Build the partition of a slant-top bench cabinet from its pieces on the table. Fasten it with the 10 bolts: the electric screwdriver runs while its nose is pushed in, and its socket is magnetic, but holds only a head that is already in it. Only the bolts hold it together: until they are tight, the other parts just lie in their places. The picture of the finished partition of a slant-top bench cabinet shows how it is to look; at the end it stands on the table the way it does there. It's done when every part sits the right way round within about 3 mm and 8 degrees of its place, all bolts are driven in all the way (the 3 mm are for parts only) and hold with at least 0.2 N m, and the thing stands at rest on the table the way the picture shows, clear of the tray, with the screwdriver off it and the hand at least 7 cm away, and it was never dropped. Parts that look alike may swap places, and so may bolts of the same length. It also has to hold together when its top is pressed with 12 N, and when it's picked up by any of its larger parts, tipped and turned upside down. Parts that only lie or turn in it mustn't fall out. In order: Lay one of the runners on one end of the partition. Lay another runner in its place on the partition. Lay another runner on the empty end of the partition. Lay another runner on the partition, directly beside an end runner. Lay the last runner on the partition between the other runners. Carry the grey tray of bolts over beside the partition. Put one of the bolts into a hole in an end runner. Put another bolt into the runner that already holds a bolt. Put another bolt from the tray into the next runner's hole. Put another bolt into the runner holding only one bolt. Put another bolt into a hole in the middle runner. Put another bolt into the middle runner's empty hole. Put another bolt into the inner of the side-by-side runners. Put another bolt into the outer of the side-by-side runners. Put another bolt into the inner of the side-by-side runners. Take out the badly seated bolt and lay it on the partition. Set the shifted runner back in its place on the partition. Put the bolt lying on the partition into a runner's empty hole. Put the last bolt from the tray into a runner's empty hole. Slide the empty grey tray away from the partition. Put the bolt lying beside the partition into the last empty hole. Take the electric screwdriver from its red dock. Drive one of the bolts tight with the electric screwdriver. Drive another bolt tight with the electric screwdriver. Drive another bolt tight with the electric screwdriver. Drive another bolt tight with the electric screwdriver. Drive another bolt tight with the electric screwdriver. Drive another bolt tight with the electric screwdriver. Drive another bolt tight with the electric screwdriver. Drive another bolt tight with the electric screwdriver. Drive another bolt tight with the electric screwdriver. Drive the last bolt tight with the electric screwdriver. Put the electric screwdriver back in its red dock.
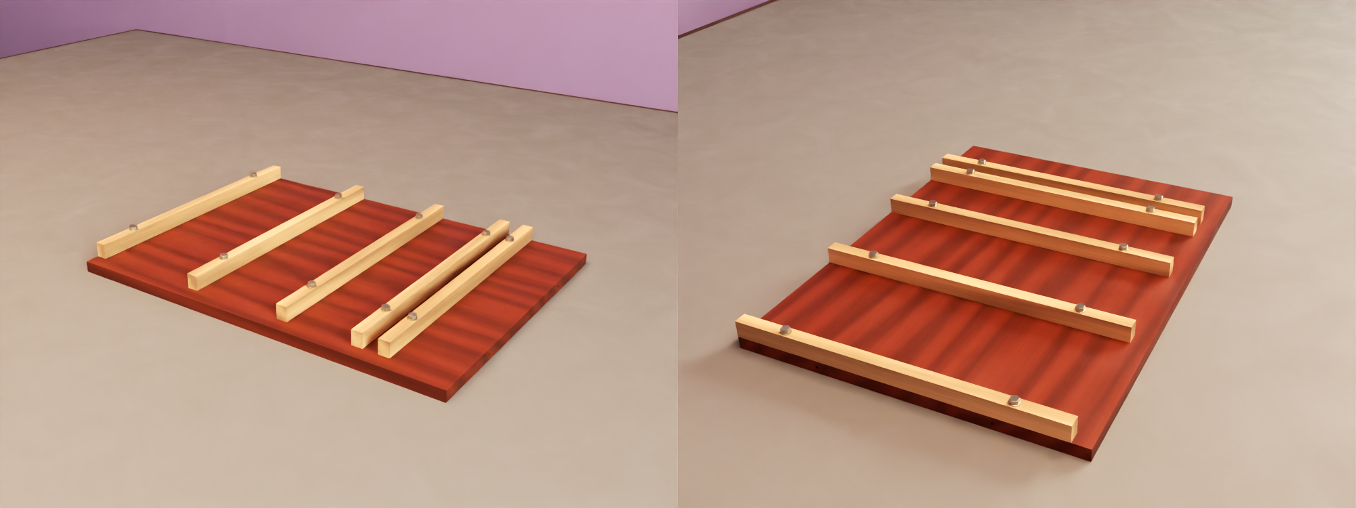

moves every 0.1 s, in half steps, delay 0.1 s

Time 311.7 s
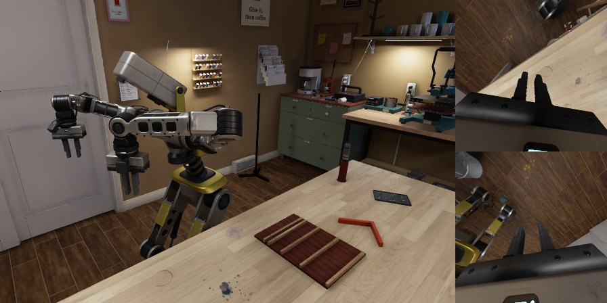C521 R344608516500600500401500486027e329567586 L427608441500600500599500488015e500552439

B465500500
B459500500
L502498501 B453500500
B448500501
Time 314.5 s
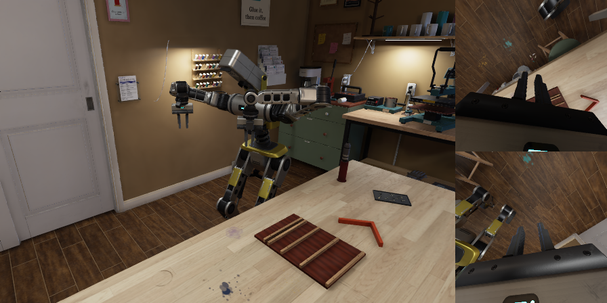C521 R440608619500600500402500483027e422567688 L525607547499600500600500491015e597552546

R521500454500488500500 L549500494500488500500 B517501558
R522500459500488500500 L545500498500488500500 B519501565
R517502472500490500500 L534502501501490498500 B519501565
R507500487 L516500501 B517501561
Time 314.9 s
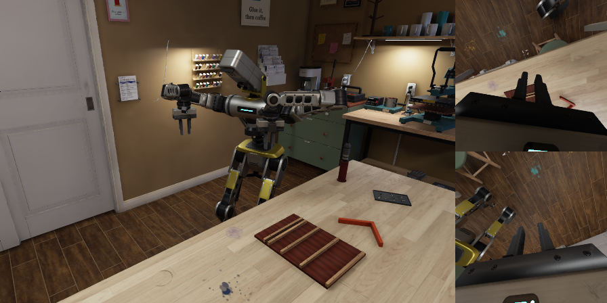C521 R448608589500600500409500459027e416565652 L548607540499600500599501516015e619556554

R499498501500500500500 L499498501500502500500 B515501551
R490498516500506500500 L482498497500506500500e484484493 B511501537
R477500529498510501500 L464500493500510500500 B506500520
R468500537498512501500 L452500493500512500500
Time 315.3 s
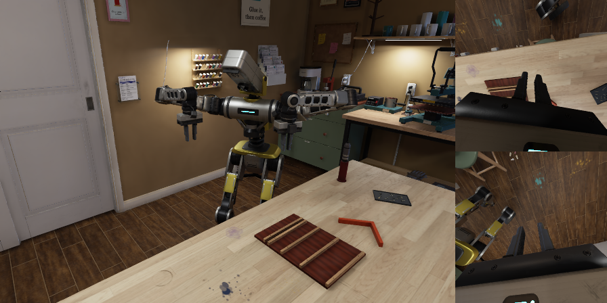C521 R456608568500600500416500445027e414565627 L563607536499600500595501531015e630554561

R468500538500512500500 L454500494500512500500
R477500527500510500500 L465498493500508500500
R489500513 L484500495500504500500
R496500505
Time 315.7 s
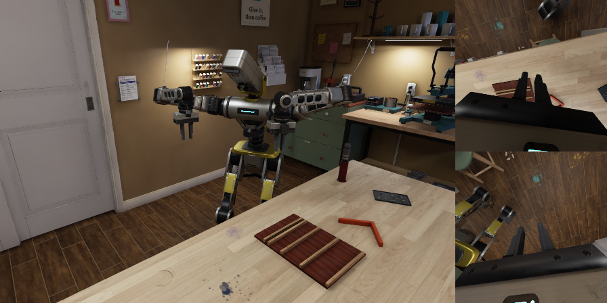C521 R450608575500600500413500451027e411567633 L554607535500600500597500525015e623552558

L497500500
R498500501
hold
hold
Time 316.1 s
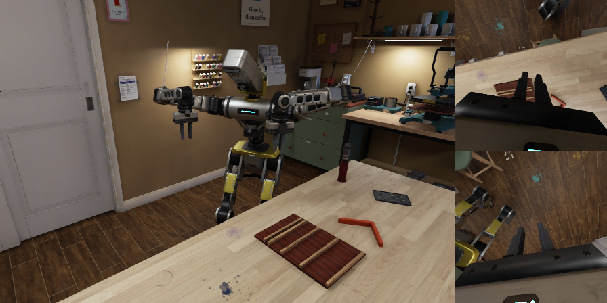C521 R450608575500600500412500452027e411567634 L554607534500600500597500524015e622551557

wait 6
E510498
E534494
E567489
E600484
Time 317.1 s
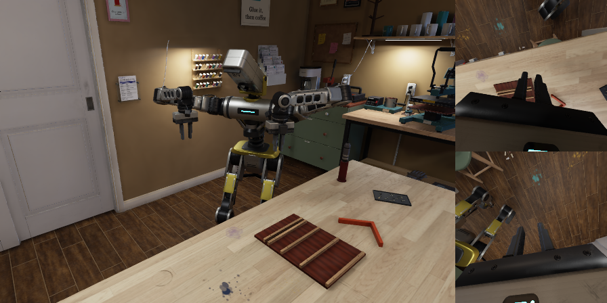C521 R450608575500600500412500452027e411567634 L554607534500600500597500524015e622552557

E625480
E640478
E642478
E631479
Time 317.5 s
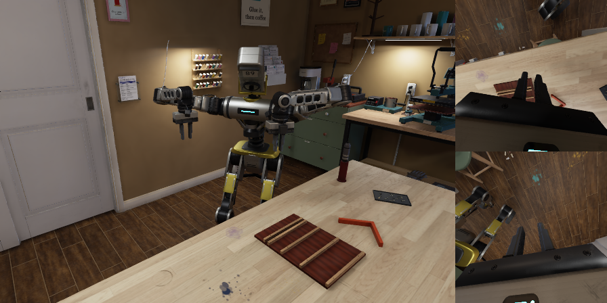C521 R450608575500600500412500452027e411567634 L554607534500600500597500524015e623552557

E608483
E575488
hold
hold
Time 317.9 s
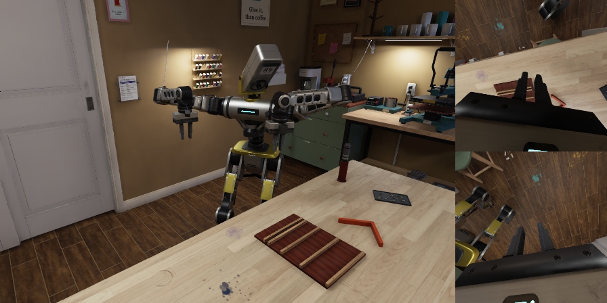C521 R450608575500600500412500452027e411567634 L554607534499600500597500524015e623552557

hold
hold
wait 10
L502500501
L513506502500506500500
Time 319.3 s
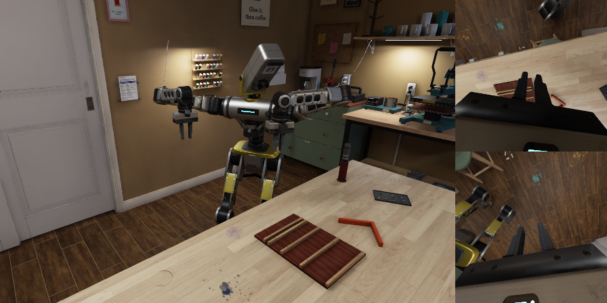C521 R450608575500600500412500452027e411567634 L554607534500600500597500524015e622552557

L528512503500514500509
L550518503500524500500
L570524504500532500520
L588528504500540500500
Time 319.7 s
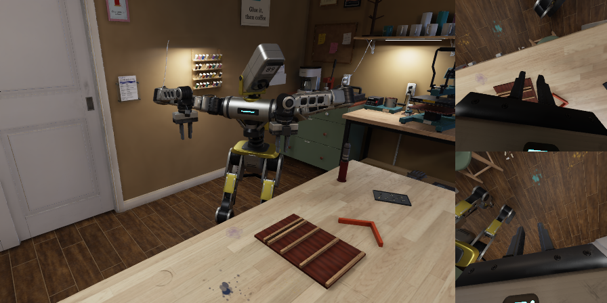C521 R450608575500600500412500452027e411567634 L560610535499600500599501514024e628555559

L598530505500546500515
L603532505500546500500
L606532504501546498516
L601532504499548497500
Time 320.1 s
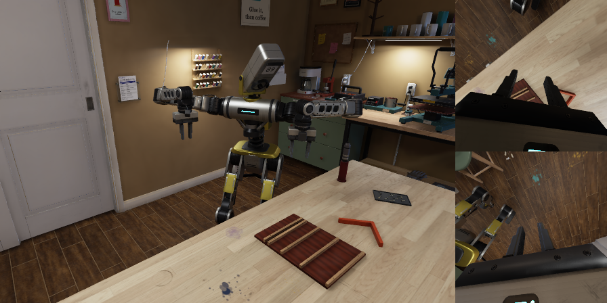C521 R450608575500600500412500452027e411567634 L583617536499600500597501477068e647574573

L598532505498548499516
L598530505500546500500
L602528502501546498515
L602530502501546498500
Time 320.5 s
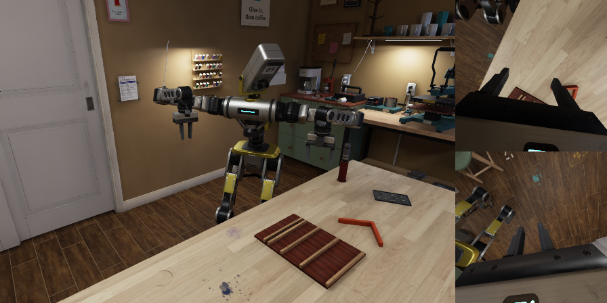C521 R450608575500600500412500452027e411567634 L605624537499600500583501445100e655590588

L600534505501548498508e514538565
L600536505498548499500e512516564
L601534504498546499500e511500559
L602532502499546497500
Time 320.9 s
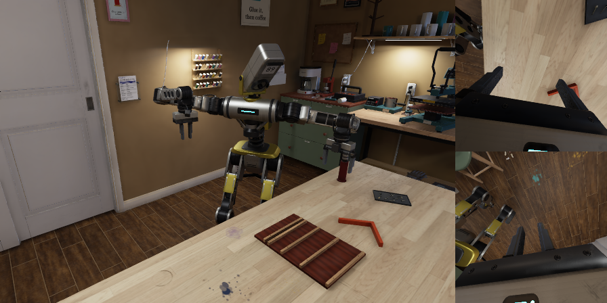C521 R450608575500600500412500452027e411567634 L624631538499600500562501422110e657595599

L602532502499548497500
L604532503500548500500
L605532505500546500500e499506524
L603530505498546499500
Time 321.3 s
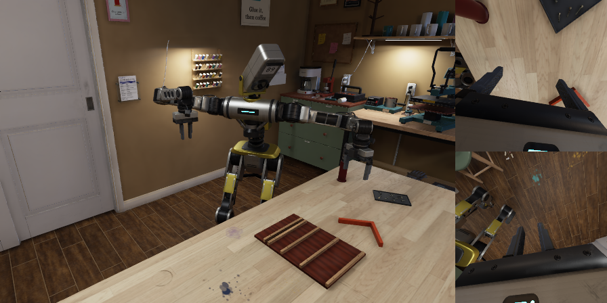C521 R450608575500600500412500452027e411567634 L647638539499600500531500405110e658595609

L599530503498548499500
L598528505501548498500e501500498
L599526503501546498500
L594528500498544499500
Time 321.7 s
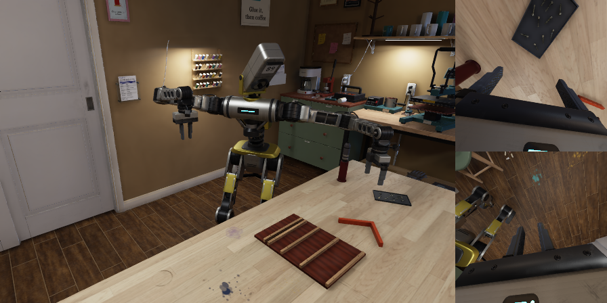C521 R450608575500600500412500452027e411567634 L672645540499600500492500400110e658595610

L582528501498538499500
L559522498499528497500e498498477
L536512496499518497500
L516506495500510500500
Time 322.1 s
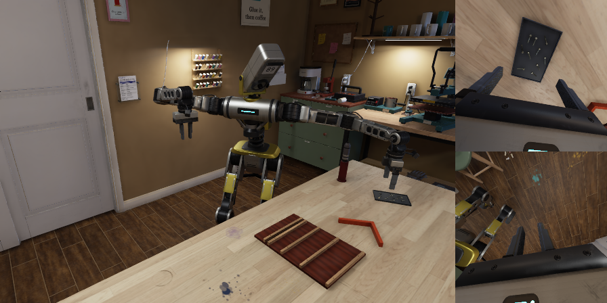C521 R450608575500600500412500452027e411567634 L687650541500600500470500405110e658594606

L505502498
hold
hold
hold
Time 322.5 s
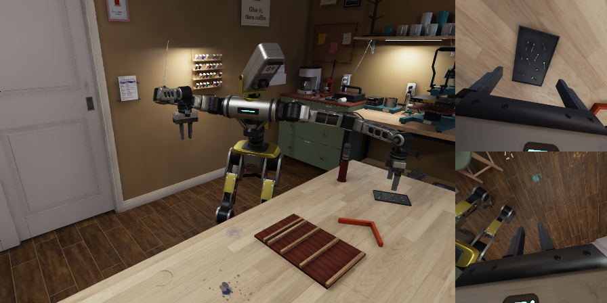C521 R450608575500600500412500452027e411566634 L690651540500600500465500406110e658594605

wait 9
L500502500
L503508499
L504516497
L506528496
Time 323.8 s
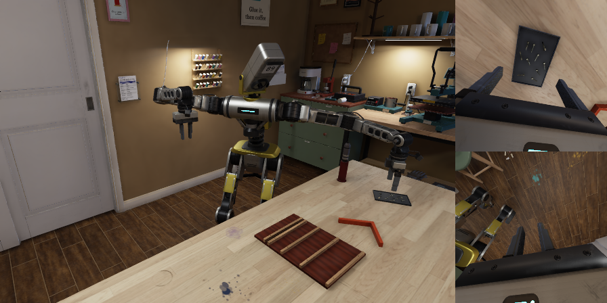C521 R450608575500600500412500452027e411566634 L690653540500600500465500406110e658594604

L509538496
L508544493
L508542493
L505536498498502499500e498508490
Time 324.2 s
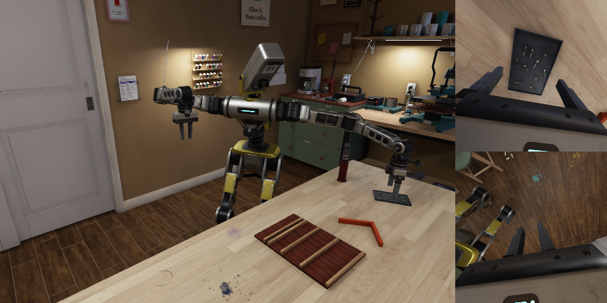C521 R450608575500600500412500452027e411566634 L691661539500600500465500406110e657594601

L504528502
L502522501
L500518500
L500512500
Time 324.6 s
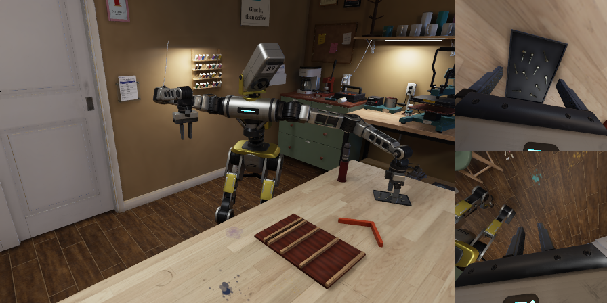C521 R450608575500600500412500452027e411566634 L692667539500600499465499406110e657595599

L500508500
hold
hold
L500500500500500500460
